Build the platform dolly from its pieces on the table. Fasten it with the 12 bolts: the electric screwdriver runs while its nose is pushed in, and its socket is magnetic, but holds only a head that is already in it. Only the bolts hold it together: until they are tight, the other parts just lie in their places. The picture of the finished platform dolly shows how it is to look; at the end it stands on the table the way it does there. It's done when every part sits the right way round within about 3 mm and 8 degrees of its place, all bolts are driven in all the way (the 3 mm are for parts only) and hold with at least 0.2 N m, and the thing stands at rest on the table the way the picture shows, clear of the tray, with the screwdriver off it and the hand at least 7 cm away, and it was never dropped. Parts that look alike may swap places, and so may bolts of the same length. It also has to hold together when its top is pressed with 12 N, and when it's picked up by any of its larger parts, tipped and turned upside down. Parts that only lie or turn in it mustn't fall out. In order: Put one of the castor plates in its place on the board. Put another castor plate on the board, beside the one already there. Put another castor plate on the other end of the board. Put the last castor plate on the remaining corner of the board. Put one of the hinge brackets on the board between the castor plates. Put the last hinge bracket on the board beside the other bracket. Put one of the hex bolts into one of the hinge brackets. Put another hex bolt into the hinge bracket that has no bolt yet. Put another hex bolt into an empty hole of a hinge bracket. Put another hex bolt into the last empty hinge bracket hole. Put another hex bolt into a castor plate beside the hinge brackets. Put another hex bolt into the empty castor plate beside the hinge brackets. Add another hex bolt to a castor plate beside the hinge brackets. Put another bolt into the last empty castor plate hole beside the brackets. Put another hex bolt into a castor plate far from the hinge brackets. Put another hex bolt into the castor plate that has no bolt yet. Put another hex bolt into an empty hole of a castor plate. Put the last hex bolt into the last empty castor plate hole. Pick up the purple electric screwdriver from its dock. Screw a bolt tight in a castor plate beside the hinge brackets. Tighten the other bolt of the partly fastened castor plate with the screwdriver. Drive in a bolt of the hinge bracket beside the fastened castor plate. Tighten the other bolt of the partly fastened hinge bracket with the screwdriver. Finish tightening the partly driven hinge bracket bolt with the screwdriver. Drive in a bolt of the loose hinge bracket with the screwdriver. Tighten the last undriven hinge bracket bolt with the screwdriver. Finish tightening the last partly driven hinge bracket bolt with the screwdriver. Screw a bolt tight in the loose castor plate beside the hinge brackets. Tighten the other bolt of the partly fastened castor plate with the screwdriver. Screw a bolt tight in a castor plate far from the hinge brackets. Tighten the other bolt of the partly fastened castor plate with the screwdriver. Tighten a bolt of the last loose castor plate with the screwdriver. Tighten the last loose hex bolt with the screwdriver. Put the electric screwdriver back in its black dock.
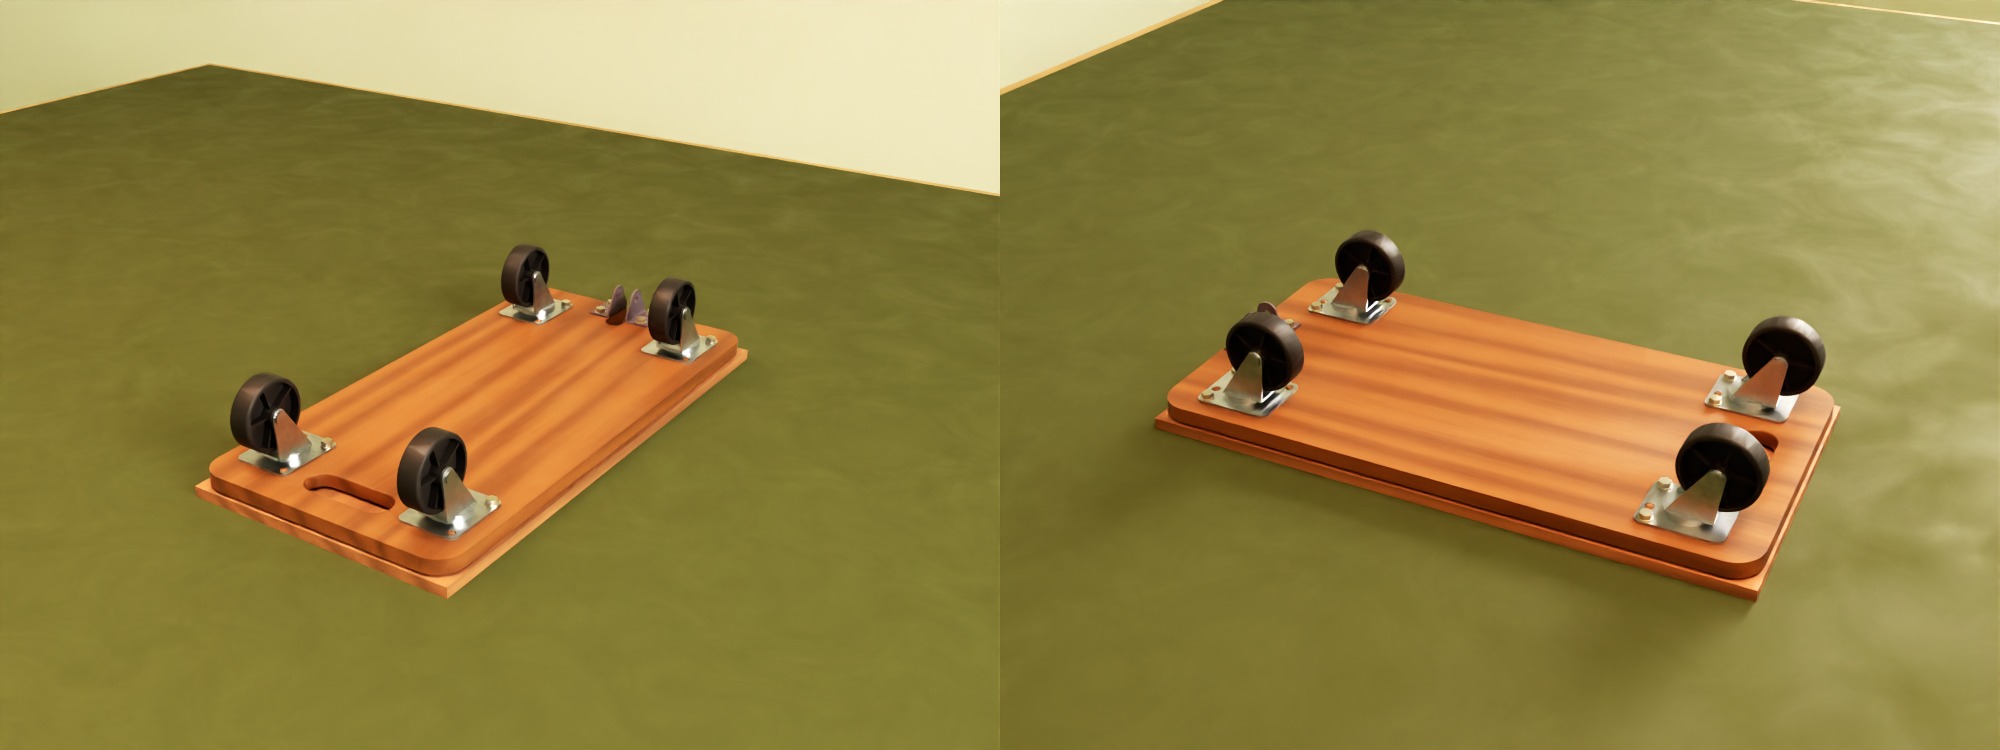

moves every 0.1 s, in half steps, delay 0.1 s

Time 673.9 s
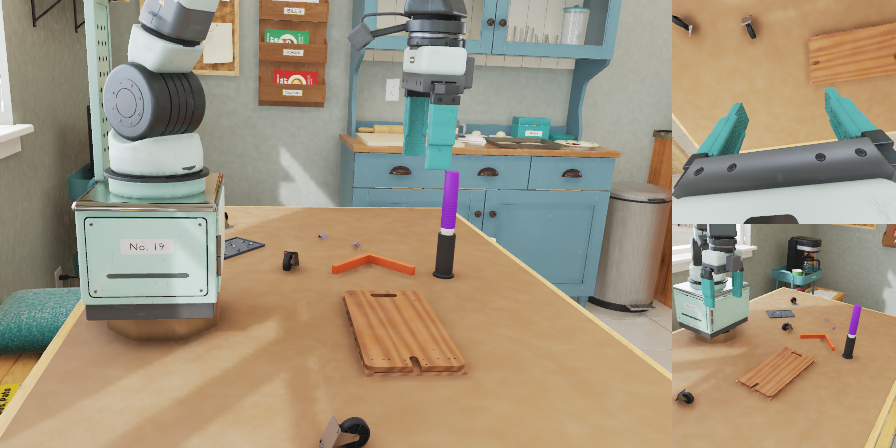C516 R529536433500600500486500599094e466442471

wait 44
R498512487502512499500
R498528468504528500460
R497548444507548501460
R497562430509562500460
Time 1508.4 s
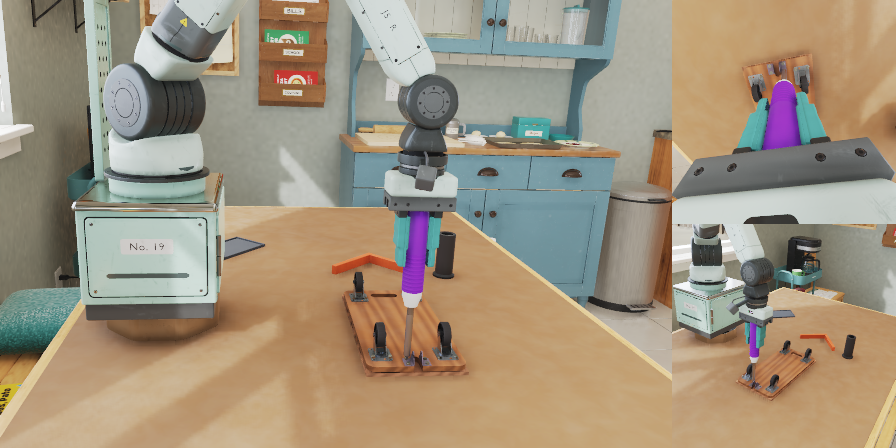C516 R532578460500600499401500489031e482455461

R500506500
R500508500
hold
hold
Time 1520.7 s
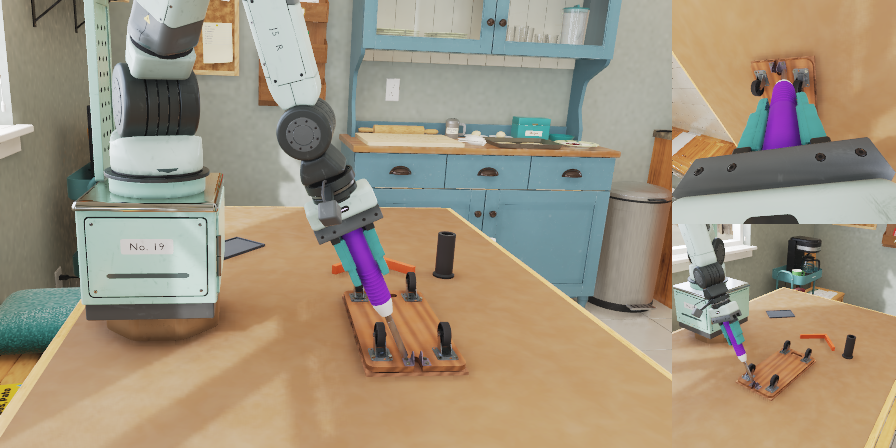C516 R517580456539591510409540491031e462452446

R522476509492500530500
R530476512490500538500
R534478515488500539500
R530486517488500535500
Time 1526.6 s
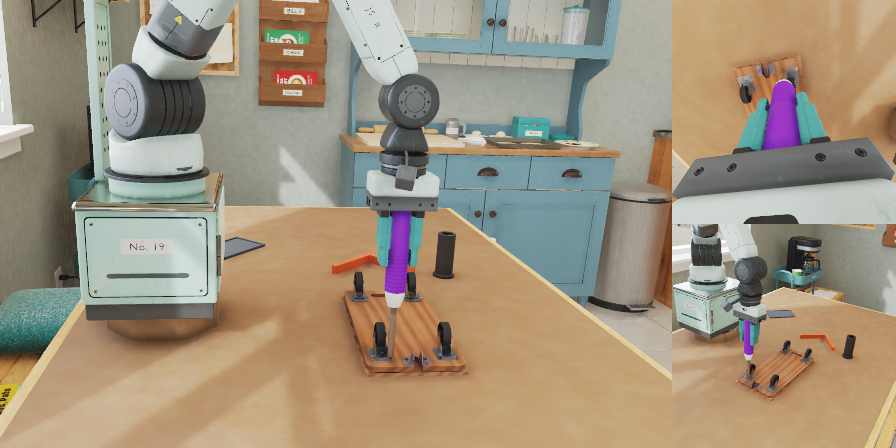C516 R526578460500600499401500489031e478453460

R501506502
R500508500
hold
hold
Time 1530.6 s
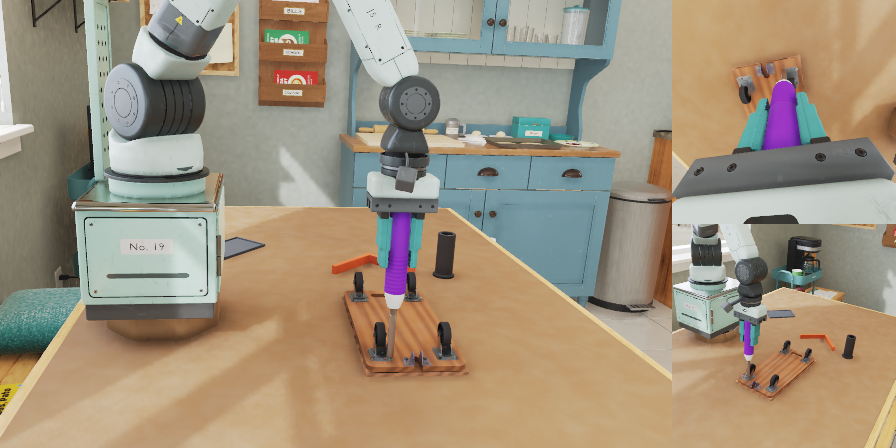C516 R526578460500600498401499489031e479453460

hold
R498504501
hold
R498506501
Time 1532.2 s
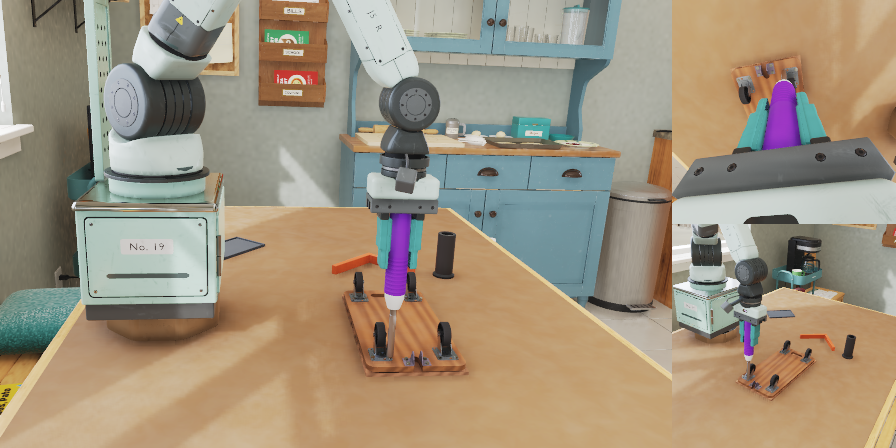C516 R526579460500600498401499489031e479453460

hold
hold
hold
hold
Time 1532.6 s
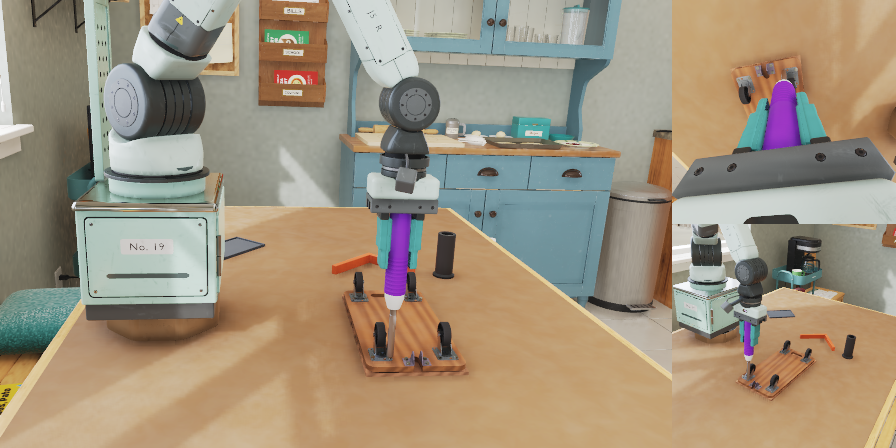C516 R526579460500600498401499489031e479453460

hold
hold
R498502501
R499498503
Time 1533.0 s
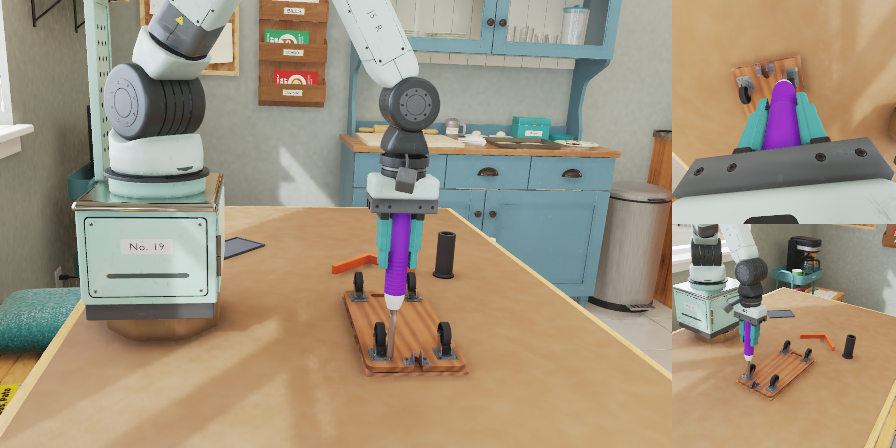C516 R526579460500600498401499489031e479453460

R499490503
R500484504
R501476502
R503470501
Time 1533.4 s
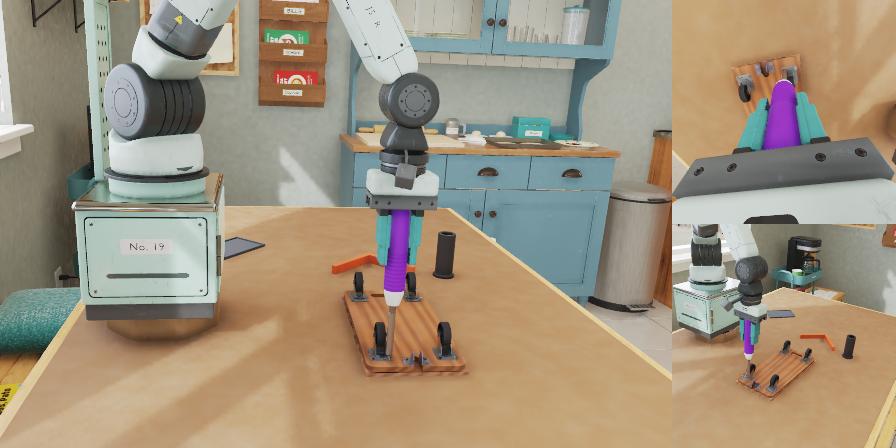C516 R526576461499600499401499489031e477452460

R502476499
R501482502
R501490502
hold
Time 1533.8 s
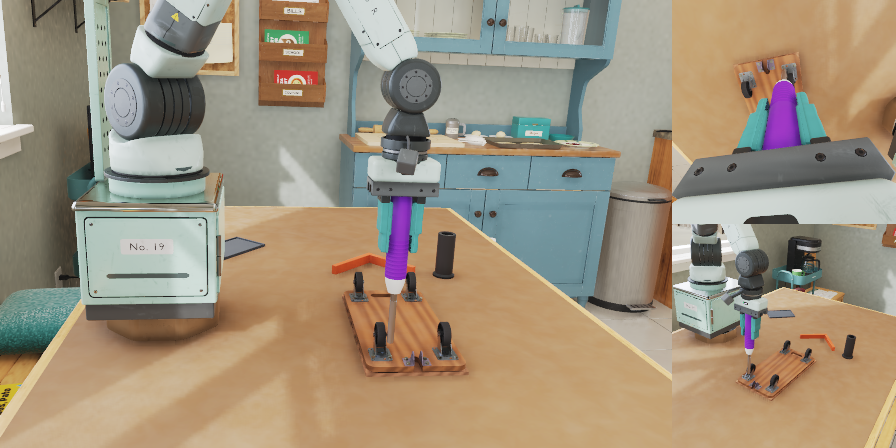C516 R526572461499600499401499489031e474450461

hold
hold
hold
hold
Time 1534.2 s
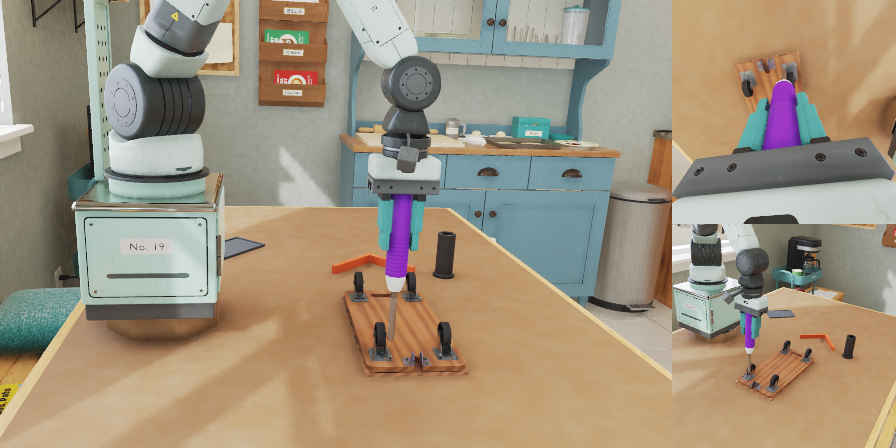C516 R526572461499600499401499489031e474450461

hold
hold
hold
hold
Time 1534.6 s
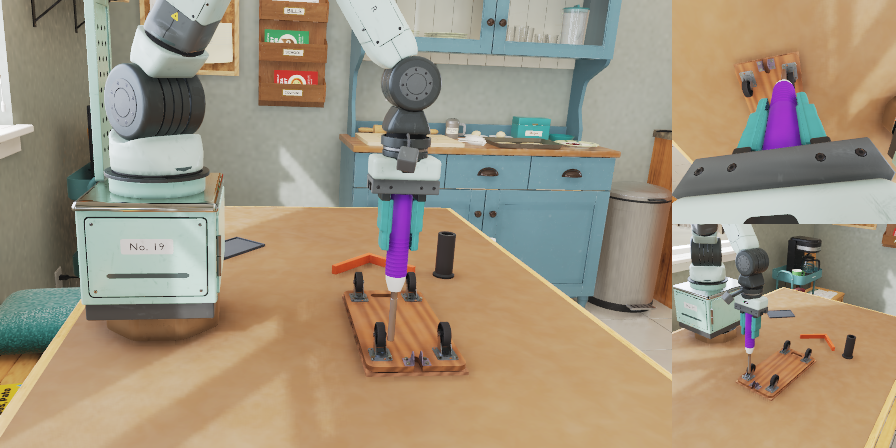C516 R526572461499600499401499489031e474450461

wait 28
R500502500
R501510497
R500516496
R500514496
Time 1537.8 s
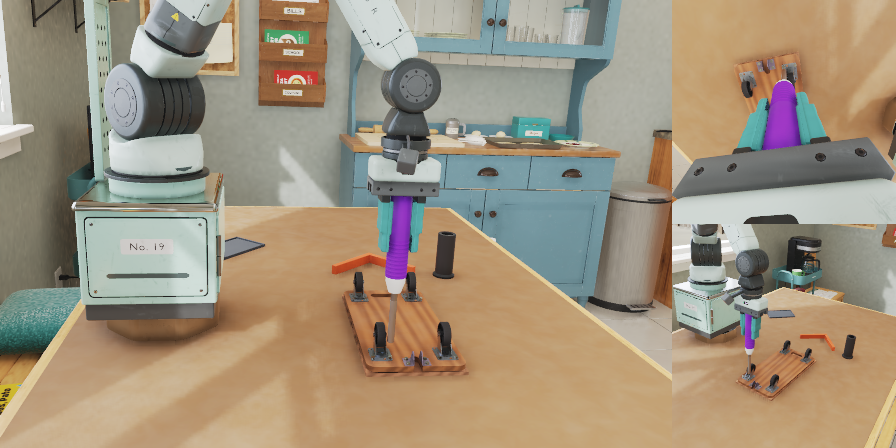C516 R526574461499600499401499489031e476451461

R499514498
R499512498
R500510500
R500506500
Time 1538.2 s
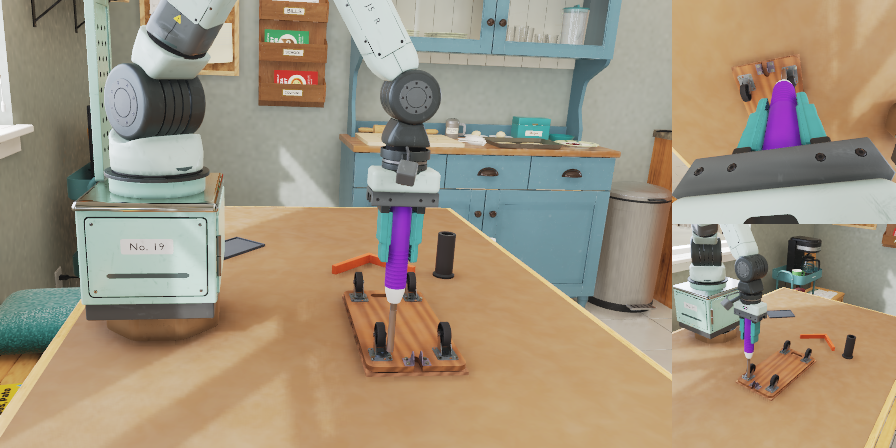C516 R526577460499600499401499489031e478453460

R500504500
R500502500
hold
hold
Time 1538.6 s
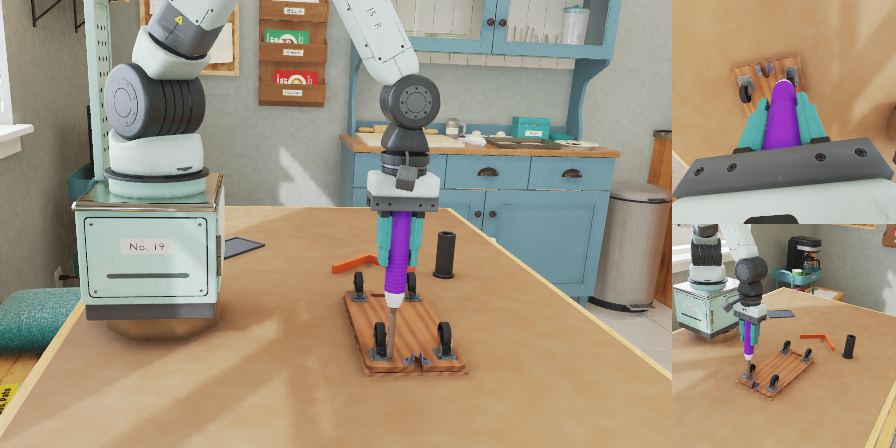C516 R526578460499600499401499489031e478453460

hold
hold
hold
R501500502
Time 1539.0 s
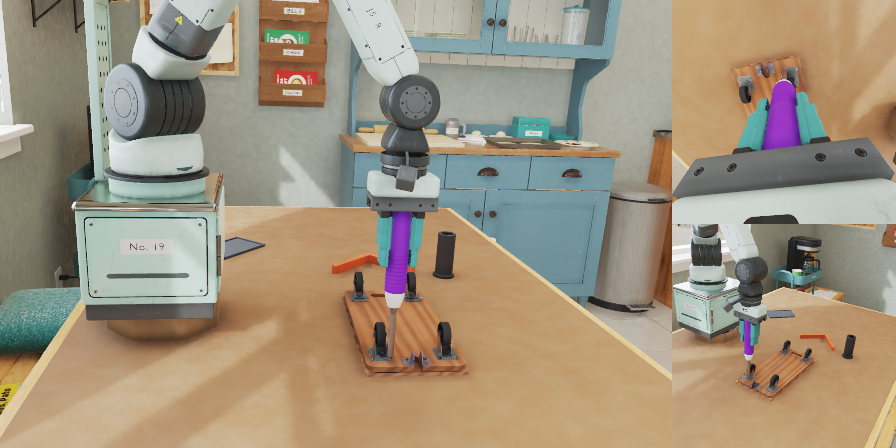C516 R526578460499600499401499489031e478453460

R501504502
R501506502
hold
hold
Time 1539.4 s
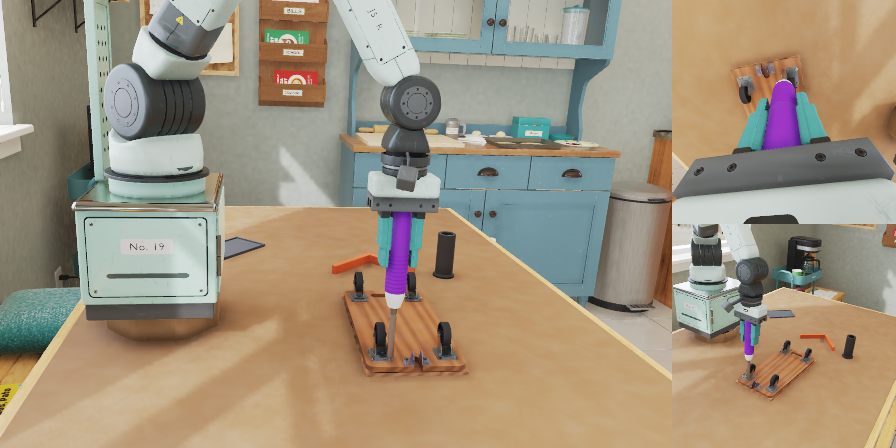C516 R526578460499600498401499489031e479453460

R500506500
hold
hold
hold
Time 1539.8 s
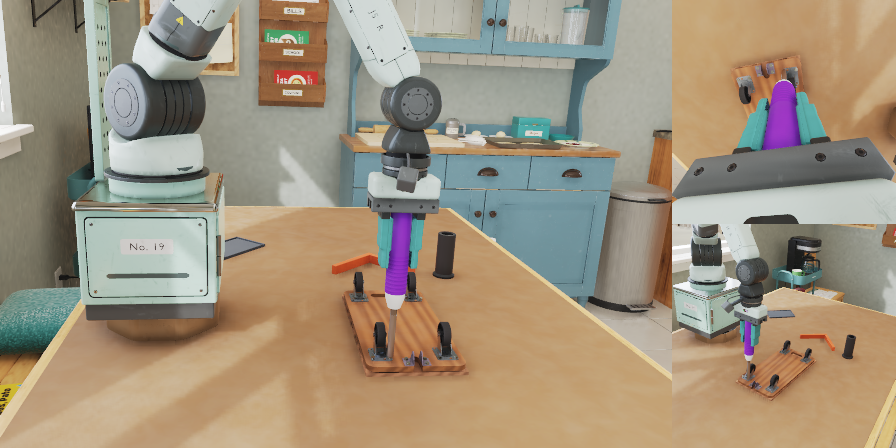C516 R526578460499600498401499489031e479453460

hold
hold
hold
R500506500
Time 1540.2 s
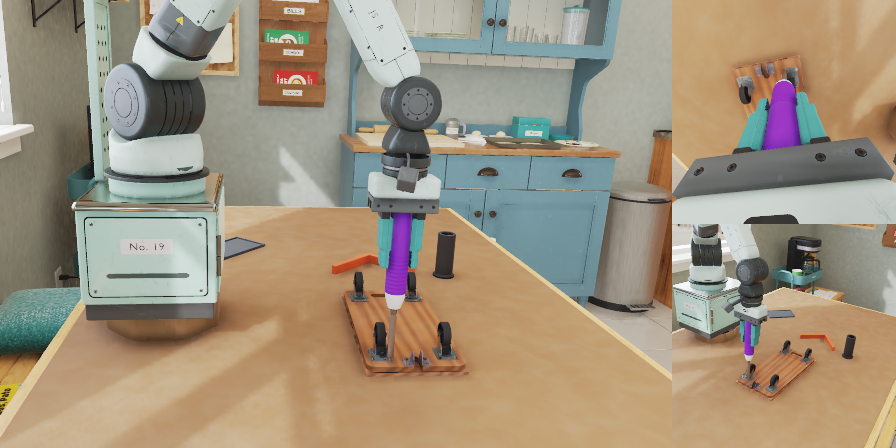C516 R526578460499600498401499489031e479453460

hold
hold
hold
hold
hold
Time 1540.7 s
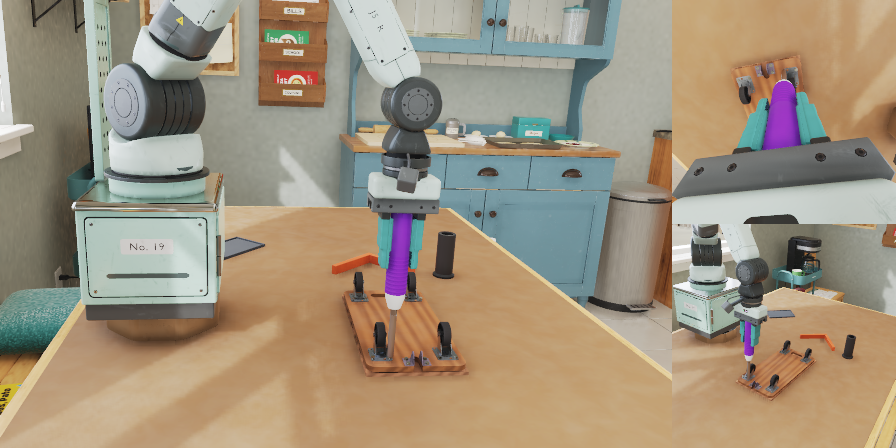C516 R526579460499600498401499489031e479454460

hold
hold
hold
hold
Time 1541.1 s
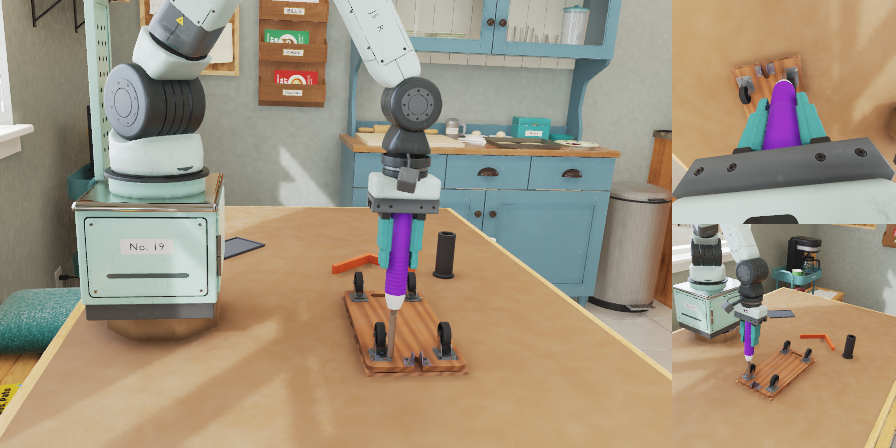C516 R526579460499600498401499489031e479454460

hold
hold
hold
R501500502
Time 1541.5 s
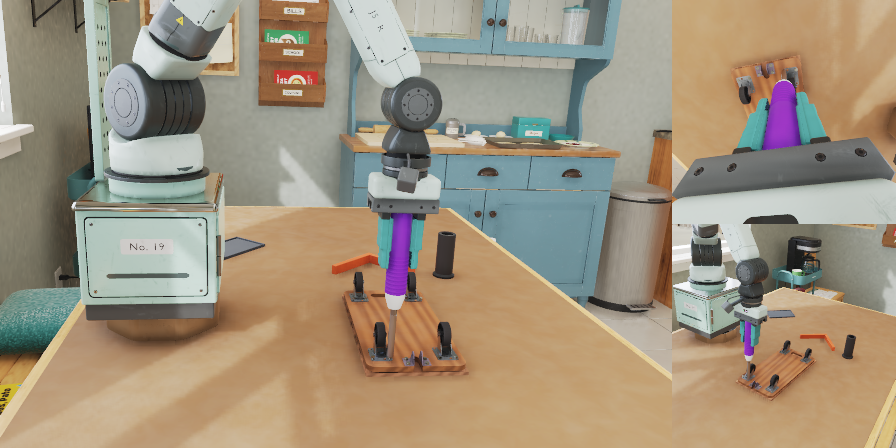C516 R526579460499600498401499489031e479454460

R501496502
hold
R501500502
hold
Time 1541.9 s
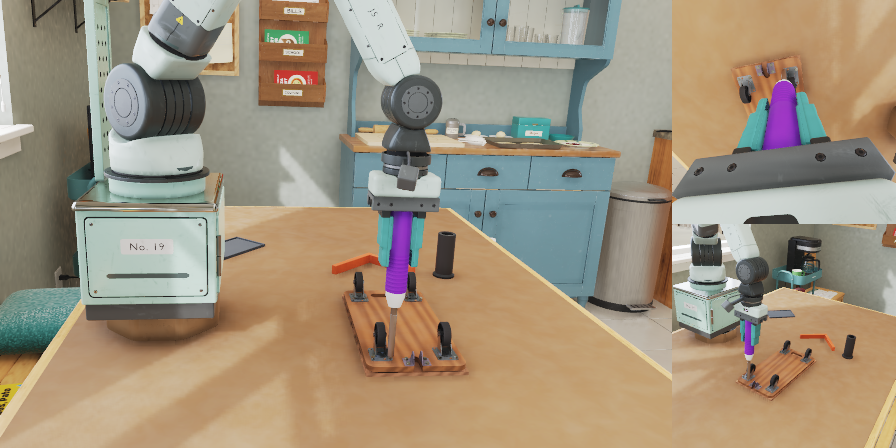C516 R526578460499600498401499489031e479453460

hold
R498498501
hold
hold
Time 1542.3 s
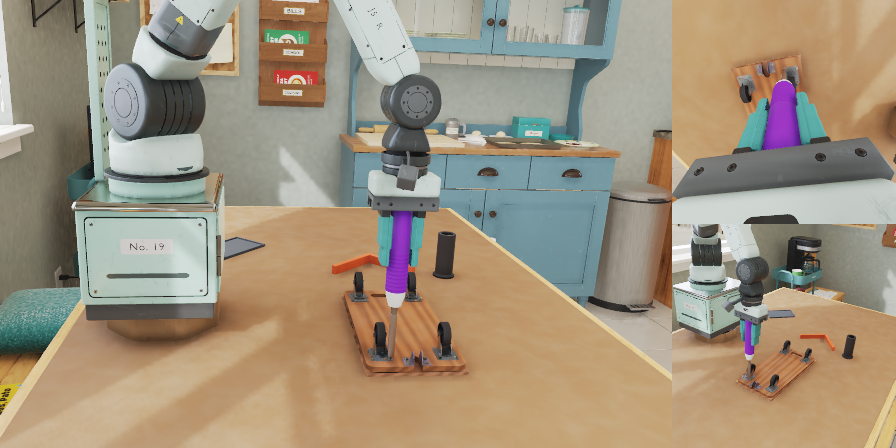C516 R526578461500600498401499489031e478453460

hold
R499502498
hold
R499502498
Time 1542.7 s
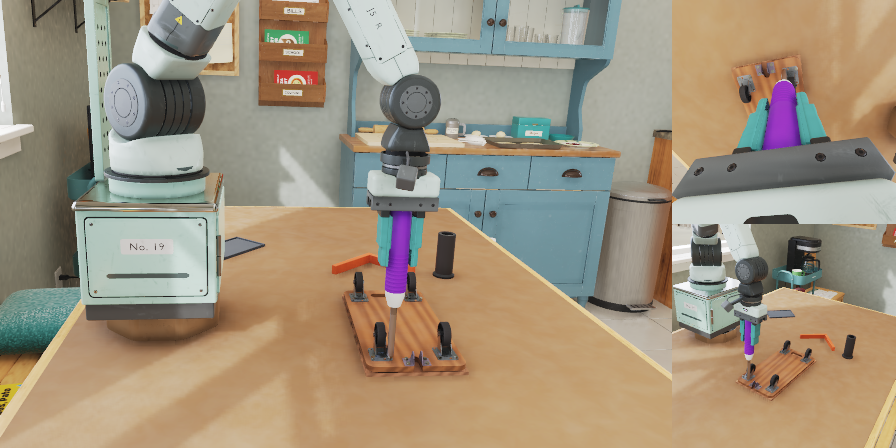C516 R526578460500600498401499489031e478453460

hold
hold
hold
hold
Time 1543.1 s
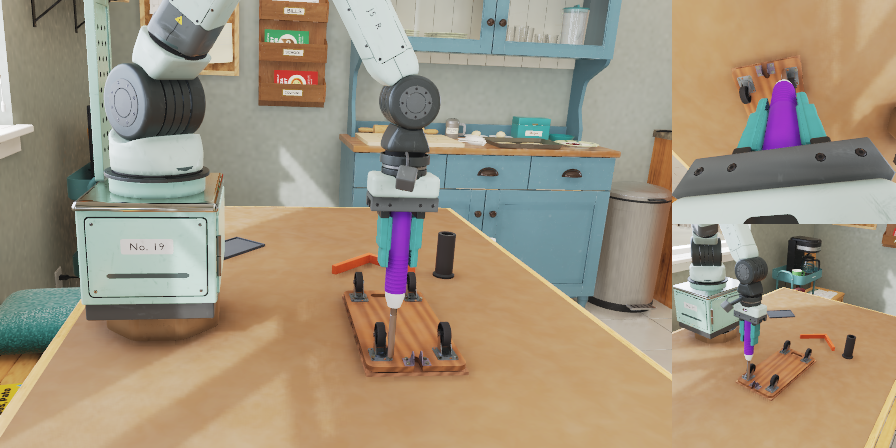C516 R526578460500600498401499489031e478453460

hold
R500502500
R500504500
hold
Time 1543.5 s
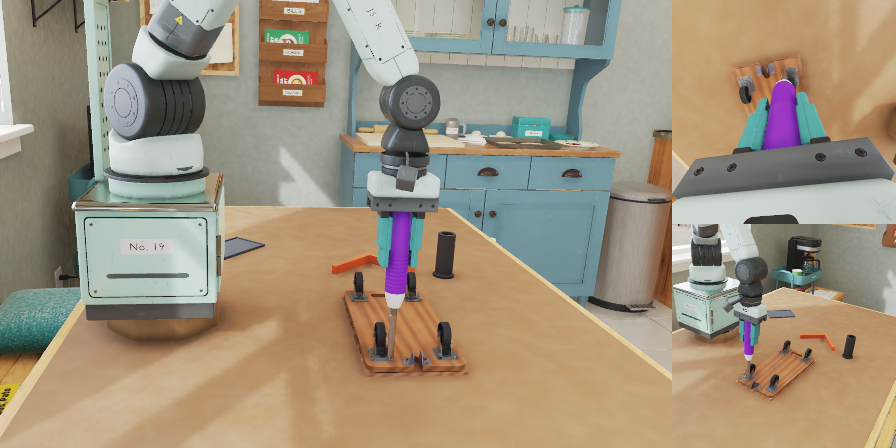C516 R526578460499600498401499489031e478453460

R498504501
R498504501
hold
R500506500
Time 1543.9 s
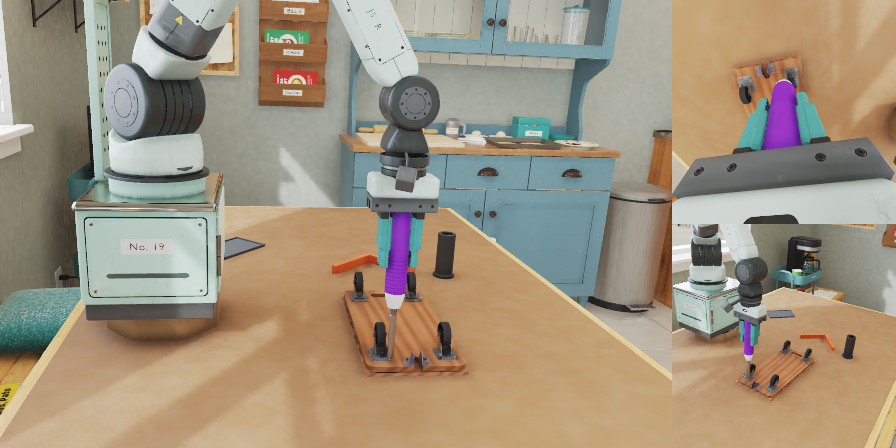C516 R526578460500600498401500489031e479453460

hold
hold
hold
hold
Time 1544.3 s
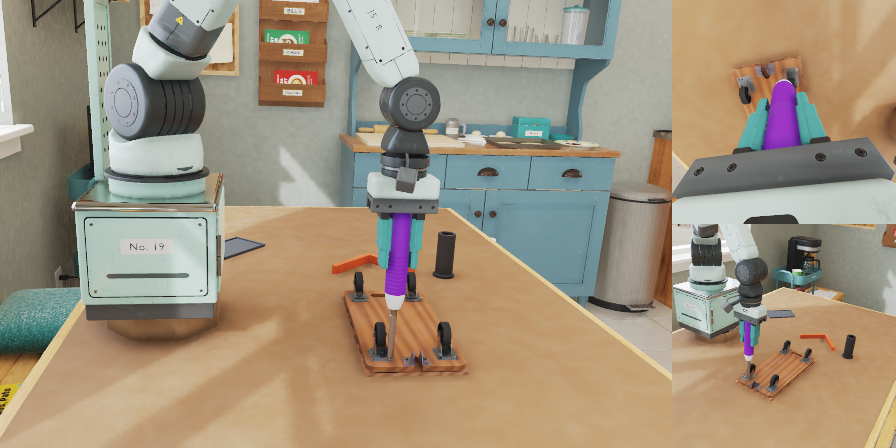C516 R526579460499600498401499489031e479453460

hold
hold
hold
hold
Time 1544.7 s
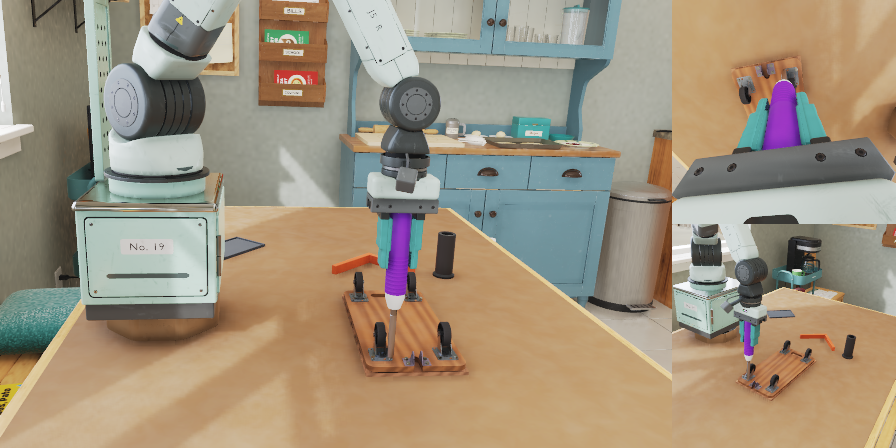C516 R526579460499600498401499489031e479453460

hold
hold
hold
hold
hold
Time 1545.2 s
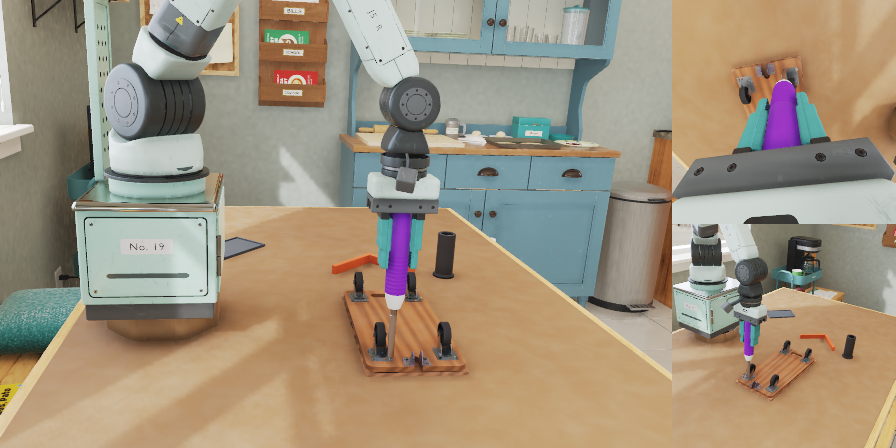C516 R526578460499600498401499489031e479453460

hold
R498500501
R498494501
R499482503
